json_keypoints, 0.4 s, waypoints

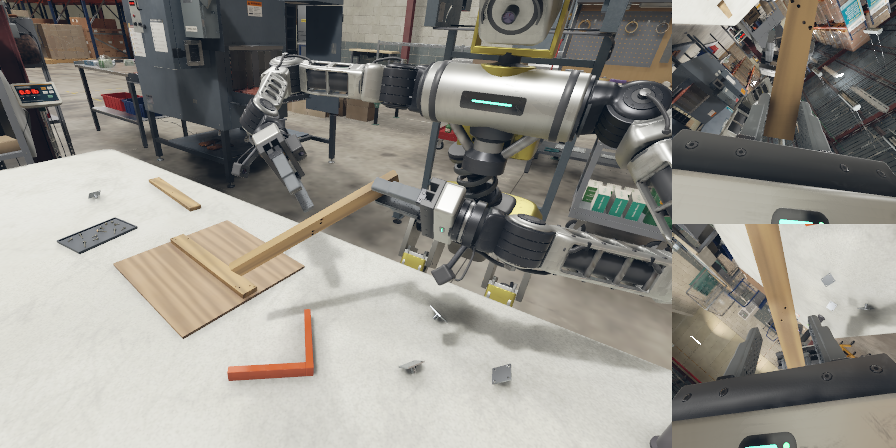R 445 -201 236, 39 81 -44, -63 -11 -77, 57. L 396 -73 261, 7 -99 8, 63 11 77, 34. Base. Camera 861 148 481, -73 -48 -48, -57 82 4
{"right": {"points": [399.0, -298.2, 288.4, 469.6, -196.4, 265.5, 420.8, -204.8, 206.6]}, "left": {"points": [387.9, 46.8, 250.7, 413.1, -69.6, 281.4, 378.6, -75.4, 239.7]}, "base": [0.0, 0.0, 0.000]}

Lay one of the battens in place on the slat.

{"right": {"points": [418.2, -253.7, 263.7, 489.7, -152.2, 242.0, 441.0, -159.8, 182.9]}, "left": {"points": [387.9, 46.5, 250.4, 409.8, -70.4, 277.5, 381.8, -75.2, 243.6]}, "base": [-0.1, 0.0, 0.000]}
